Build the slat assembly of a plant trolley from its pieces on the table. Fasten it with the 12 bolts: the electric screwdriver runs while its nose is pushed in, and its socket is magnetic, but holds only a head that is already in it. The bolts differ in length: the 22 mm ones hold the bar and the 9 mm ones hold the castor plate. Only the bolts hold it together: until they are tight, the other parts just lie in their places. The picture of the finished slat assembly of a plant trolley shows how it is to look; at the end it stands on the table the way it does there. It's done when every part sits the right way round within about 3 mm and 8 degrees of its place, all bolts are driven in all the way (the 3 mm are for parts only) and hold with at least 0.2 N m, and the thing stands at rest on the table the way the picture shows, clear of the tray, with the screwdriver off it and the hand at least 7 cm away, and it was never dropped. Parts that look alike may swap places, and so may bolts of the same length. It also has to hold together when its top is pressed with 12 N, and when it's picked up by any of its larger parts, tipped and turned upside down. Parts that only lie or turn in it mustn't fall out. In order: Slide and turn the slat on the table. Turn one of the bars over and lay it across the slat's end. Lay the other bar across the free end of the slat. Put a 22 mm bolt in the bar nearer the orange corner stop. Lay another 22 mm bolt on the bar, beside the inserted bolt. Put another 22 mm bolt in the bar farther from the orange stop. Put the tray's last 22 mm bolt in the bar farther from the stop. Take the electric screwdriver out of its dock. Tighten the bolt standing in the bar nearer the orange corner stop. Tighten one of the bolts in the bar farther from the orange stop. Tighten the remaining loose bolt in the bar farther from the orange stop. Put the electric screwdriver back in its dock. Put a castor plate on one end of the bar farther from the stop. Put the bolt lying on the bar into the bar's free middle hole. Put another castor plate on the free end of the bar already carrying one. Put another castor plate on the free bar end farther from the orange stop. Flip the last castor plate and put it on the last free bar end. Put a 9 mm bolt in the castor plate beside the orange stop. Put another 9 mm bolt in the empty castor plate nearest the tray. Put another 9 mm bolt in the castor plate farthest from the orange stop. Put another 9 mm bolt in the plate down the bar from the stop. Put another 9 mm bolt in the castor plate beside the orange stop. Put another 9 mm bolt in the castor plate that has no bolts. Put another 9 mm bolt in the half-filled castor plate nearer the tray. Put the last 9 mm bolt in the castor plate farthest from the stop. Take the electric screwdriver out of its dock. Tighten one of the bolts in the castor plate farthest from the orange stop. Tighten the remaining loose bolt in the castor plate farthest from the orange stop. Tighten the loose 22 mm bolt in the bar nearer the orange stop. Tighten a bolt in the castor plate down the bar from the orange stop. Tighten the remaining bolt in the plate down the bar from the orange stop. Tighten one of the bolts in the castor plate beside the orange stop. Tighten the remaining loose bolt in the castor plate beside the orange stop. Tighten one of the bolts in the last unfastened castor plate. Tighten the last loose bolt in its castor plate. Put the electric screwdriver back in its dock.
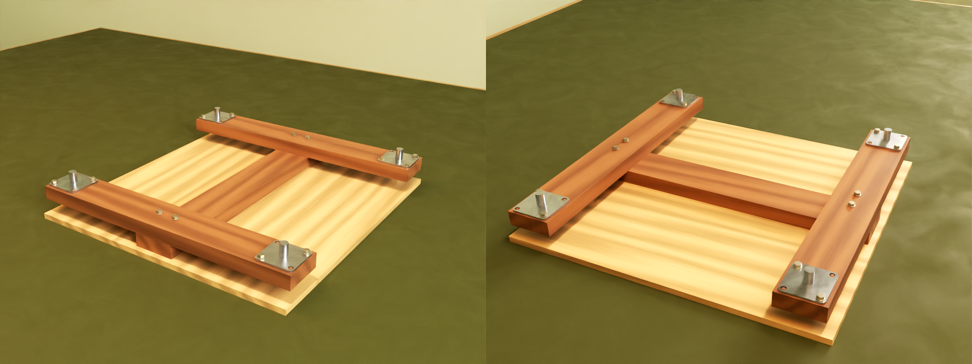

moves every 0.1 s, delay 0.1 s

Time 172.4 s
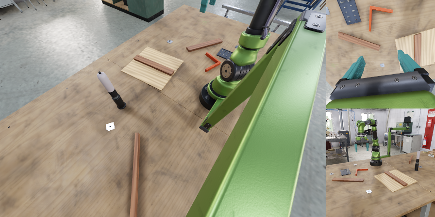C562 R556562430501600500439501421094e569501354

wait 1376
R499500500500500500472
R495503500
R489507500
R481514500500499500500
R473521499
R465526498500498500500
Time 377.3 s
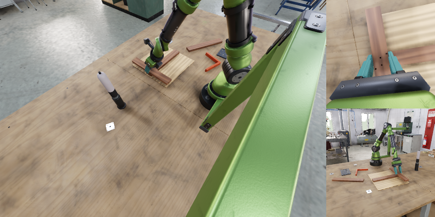C562 R478622387465588531564499577043e533509339

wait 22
R500501500
R500499500501500499500
R500498500
hold
hold
R500501500
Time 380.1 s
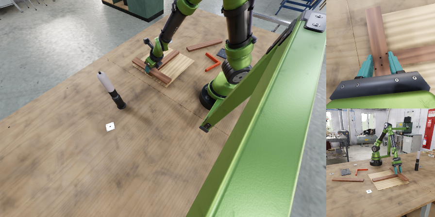C562 R478622387465588531564498577043e533509337

R501502500
R501502500
R500502500
R500503500
hold
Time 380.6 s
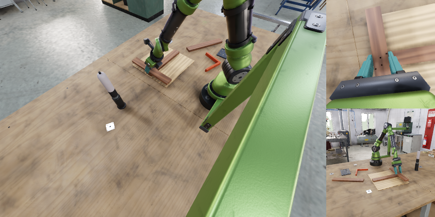C562 R478622387465588532564498577043e533509338

hold
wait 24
R501502500
R501500500
R501499500
R500498500500500499500
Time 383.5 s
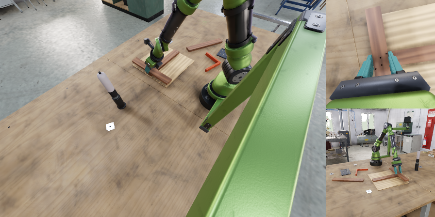C562 R478622387465588532564498576043e533509338

hold
R499500500
R500501500
R500502500
hold
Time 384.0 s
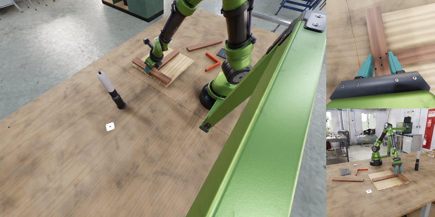C562 R478622387466589532564498576043e532509337

R500503500
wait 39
R501503499
hold
R501503499500500499500
hold
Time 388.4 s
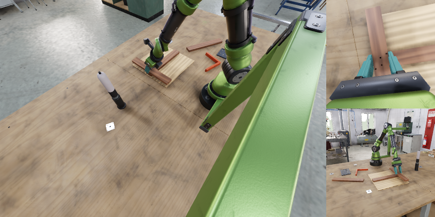C562 R478622387465588532564498576043e533509338

hold
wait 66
R501501500
R501497500
R500489502501499498500
R499481505503498496500
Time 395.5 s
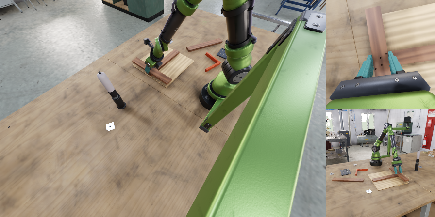C562 R478622387466589532564497576043e532509336

R500475509504496493500
R501471511506494490500e501503474
R501470513508492486500e503501486
R501471516509491483500e502500496
R502471519510490481500e499500502
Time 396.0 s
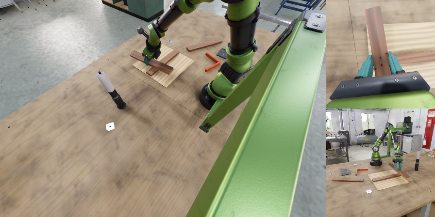C562 R479609392477590537555480581043e533510324

R504471521509489479500e497501505
R505472521508489477500e494502509
R505474521507488476500
R505476522505488475500
R506479522503489474500
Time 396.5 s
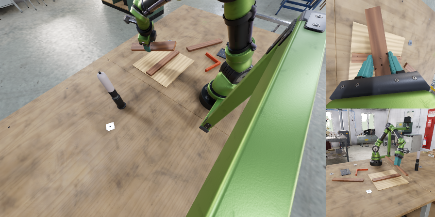C562 R481593403504587549523451584043e531511327

R507483522502489474500
R507486523500489474500
R508489523499490473500
R508492522497491473500
R508496521495491473500
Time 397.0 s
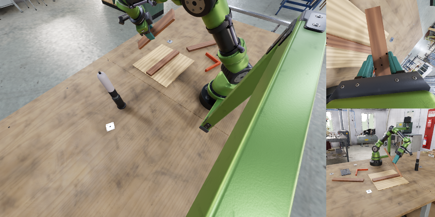C562 R484584415535576555480449583043e519520332

R509499521494492473500
R509502521493493473500
R509504521492493473500
R508507519491495476500
R506511516492497481500
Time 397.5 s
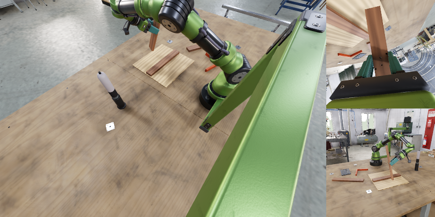C562 R489583427562557554448479583043e507534342

R505513511494497486500
R503514507496498491500
R502513503498499495500
R501509501
R500505500
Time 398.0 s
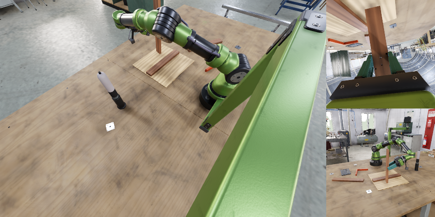C562 R491590432573546551442501582043e502545349

hold
hold
R500500500
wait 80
R500501500
R501503500500501501500
R502504500
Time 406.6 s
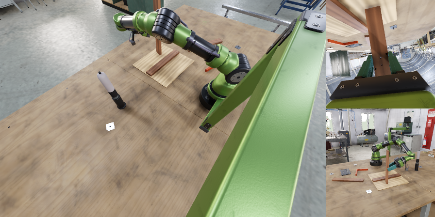C562 R492592432573546551442501581043e502545349

R501503501
R500502501
R500502500
hold
R500501500
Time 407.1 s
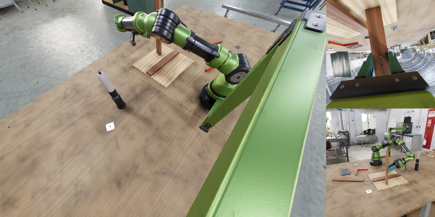C562 R492594432573547551443500582043e502546349

hold
hold
R500500500
hold
hold
hold
hold
hold
hold
hold
hold
hold
hold
hold
hold
hold
hold
hold
hold
hold
hold
hold
hold
hold
hold
hold
hold
hold
hold
hold
hold
hold
hold
hold
hold
hold
hold
hold
hold
hold
hold
hold
hold
hold
hold
hold
hold
hold
hold
hold
R500501500
hold
R500502500
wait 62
R500502500500500500517
hold
hold
hold
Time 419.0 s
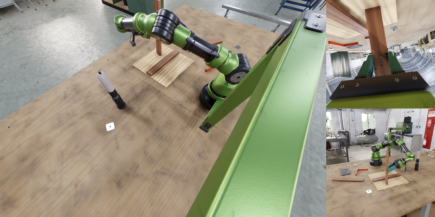C562 R492594432573546551443500582043e502546349

hold
hold
hold
R497497498
R494493495499500500500
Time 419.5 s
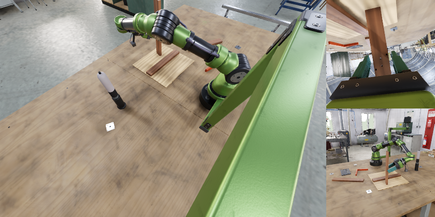C562 R492594432573546551443500582060e502546349

R490488493497499500500
R488482492494497500508
R486475492488493500500
R487469493482490499500
R491465494475486499500
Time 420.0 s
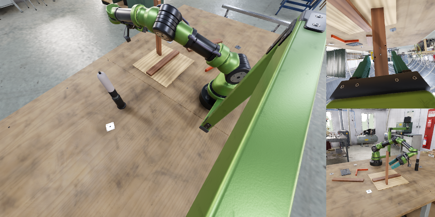C562 R486584428569553549437512576060e503543349

R494462495471481499500
R494459496469478500500
R494458496470476501500
R495460496473475502500
R496462496474475502500
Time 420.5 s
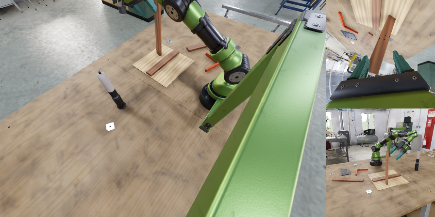C562 R482563426552577537415542532068e512532356

R501466499475473504500
R507472504476472508500
R514479510477471511500
R520487514478471513500
R523493517480470515500
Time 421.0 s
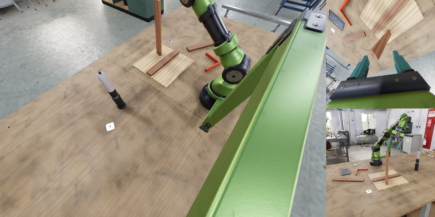C562 R486547428525595518410530467068e521527368

R525496518483470517500
R526498517485470519500
R527502517487470521500
R524509516490470522500
R518516513493470522500
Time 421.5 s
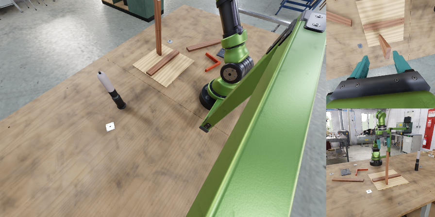C562 R500547437487599491442485420068e540519378

R511525509496470523500
R505533504499470523500
R500540500502471524500
R496545498504471524500
R495547498506472525500
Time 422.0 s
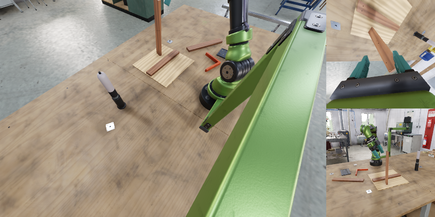C562 R503564440456585471506470405068e553517383

R495546497507474526500
R494541495508478524500
R492534494508483520500
R490528493506489514500
R488523492503493508500
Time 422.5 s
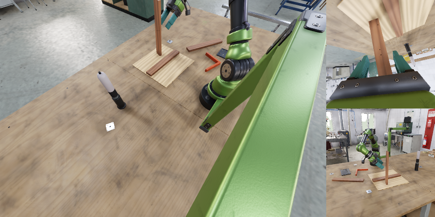C562 R499587437438567458553495415068e560523391

R488517492502496504500
R489512493501499501500
R492508494
R495505496
hold
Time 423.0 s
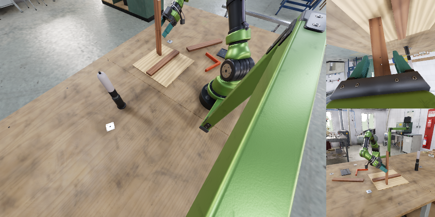C562 R494594433437564457557500418068e559525393

hold
R500500500
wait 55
R499499500
R499499501
R499499501500499500500
R499499501
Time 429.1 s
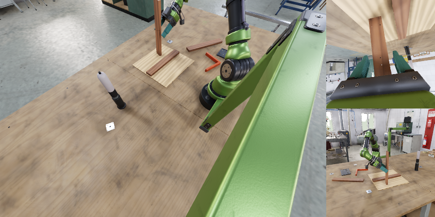C562 R493594433437565457557500418068e558525393

hold
hold
R500500500500500500460
R500500500500500500460
R500500500500500500460
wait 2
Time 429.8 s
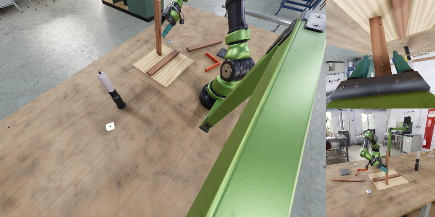C562 R493594433438565456557500418060e558526394

R500500500500500500460
R500500500500500500490
R500500500500500500490
R500500500500500500490
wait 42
R500498500
R500494500
R500489500499501499500
R502484500498502496500
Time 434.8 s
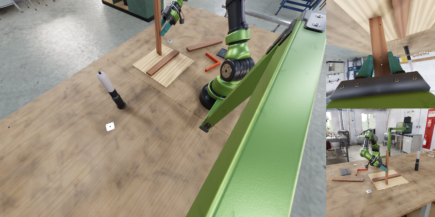C562 R493593433438565456557500418043e558525393

R506483500497503491500
R509485499496505485500
R512490498494508479500
R514496498493511474500
R517502499493513471500
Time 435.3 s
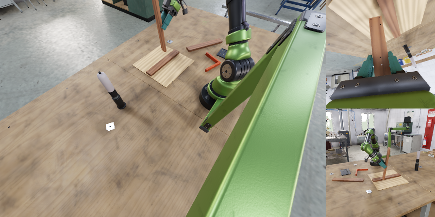C562 R497585433450575457548482414043e556522389

R517505499494514470500
R517507498495515470500
R517510498497515469500
R517514498498515469500
R517518498499515470500
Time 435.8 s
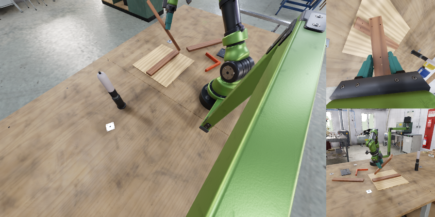C562 R506588432486589458504458409043e546523387

R517522498500516470500
R517525498502516470500
R517527498503515470500
R517528497504514471500
R515529496505512474500
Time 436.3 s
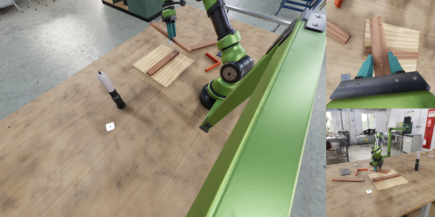C562 R516601431525587458455472415043e535532388

R512529497505510478500
R509528499504507484500
R505524499502504490500
R502518499501502495500
R500512500
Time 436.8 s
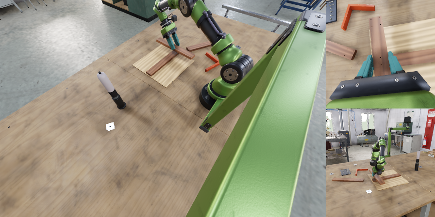C562 R522616430548577458436498423043e526543389

R500507500
hold
hold
hold
hold
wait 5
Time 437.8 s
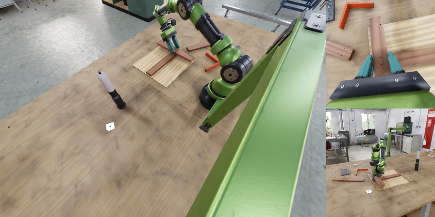C562 R522619430549576458435500424043e525545390

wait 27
R500500501
R501500502
R503500504
R503500505
R503501505500500499500
R503503503
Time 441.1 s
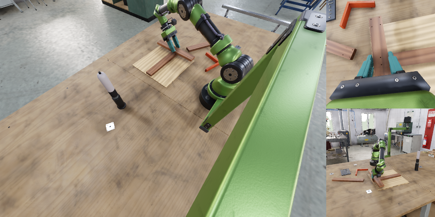C562 R523619432549576458435500424043e526546391

R502504502501500500500
R501504501
R500503501
R500502501
R500502500
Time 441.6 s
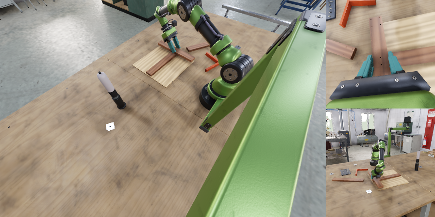C562 R524621432550576459435501424043e526547391

R500502500
R501502500
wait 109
R500502500500500500515
R500502500500500500512
hold
hold
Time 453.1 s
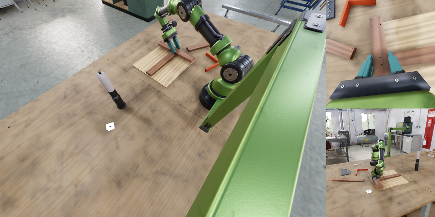C562 R524622432549576458435500424043e526548392

hold
R500500500
R500499500
R500496500
R500492500
R503487502500498501500
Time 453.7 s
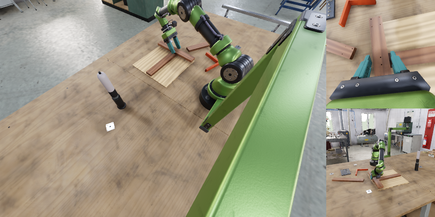C562 R524622432549576458435500424055e526548392

R507484505501496503511
R514485511502492505500
R522488517502488508500
R531493523503482509500
R538498527505478510500
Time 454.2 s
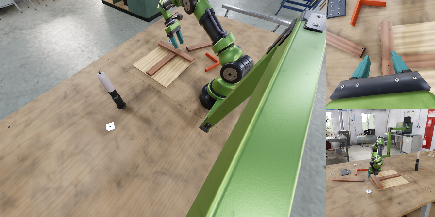C562 R530615437548581466445497416066e530539390

R542501527505475508500
R544501527505474504500
R546502525505474501500
R548502522505474498500
R549501520504474494500
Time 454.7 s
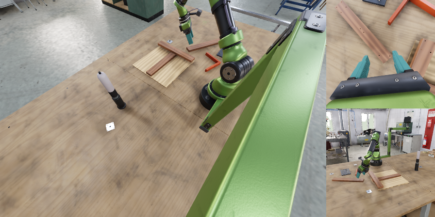C562 R553615451547588495489500401066e542527388

R549501518503475491500
R545503514501479490500
R539505511501483490500
R528507507501487491500
R519509504500491494500
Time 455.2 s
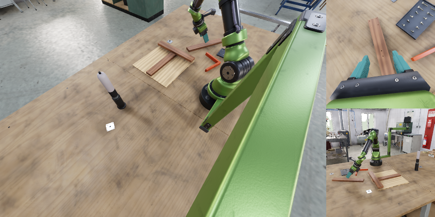C562 R578616460556580520531502405066e548523387

R509509502500495497500
R504508500
R500505500500500499500
hold
hold
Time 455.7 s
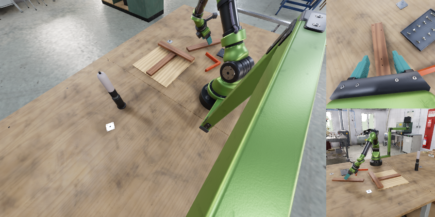C562 R583621461559576525539500408066e547525389

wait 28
R500500500500500500487
R500503500
R500507500
R500511500
R500513500500501501500
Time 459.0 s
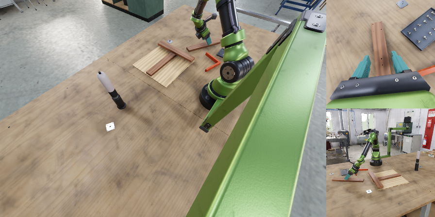C562 R583622461560576525539499408054e546526389

R500512500
R500508500
hold
R500501500
R500500500500500500460
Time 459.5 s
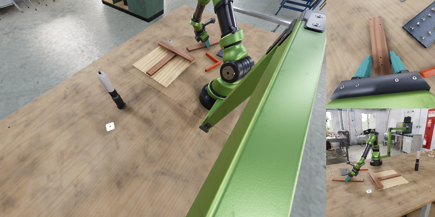C562 R583627461559577524539500408053e545529392

R500500500500500500460
R500500500500500500460
hold
hold
R500500500500500500460
R500500500500500500490
R500500500500500500490
R500500500500500500490
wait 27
R500496500
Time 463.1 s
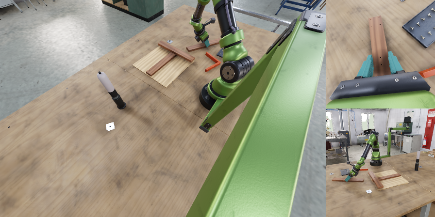C562 R583627461559577524538500408043e545529392

R500491500
R499485500500499500500
R497480500500498500500
R491478499499496500500
R483479498499494500500
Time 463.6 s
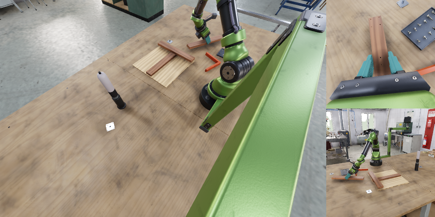C562 R582620461558577526541500409043e547525389

R476484498499491501500
R471488497499488501500
R468490495499486501500
R467492494499486501500
R466492493499485501500
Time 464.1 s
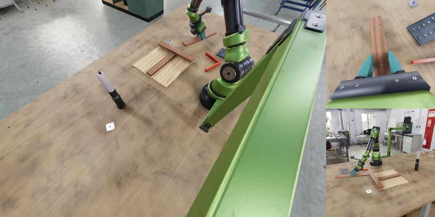C562 R567612459551579536559499419043e546518380

R465493492499485501500
R466493491499485502500
R467493490499485501500
R466493489499485501500
R466493488499485501500
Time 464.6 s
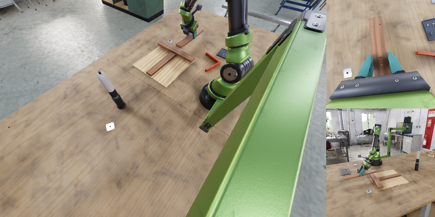C562 R548608454537580547580499439043e546512372

R466494486499484501500
R467496485499484500500
R466497484499484500500
R467497482500485501500
R468497481500485501500
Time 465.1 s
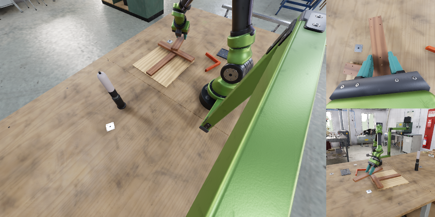C562 R529606446521581555594499466043e547508365

R468498481500484501500
R470499480500483500500
R471500477500483500500
R472501477500484501500
R473501477500484501500
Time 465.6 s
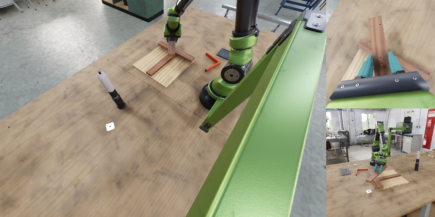C562 R513605434502581558600500496043e548506358

R473503475500483500500
R474504474501483500500
R475503474501484501500
R476503473500484501500
R477505472501483500500
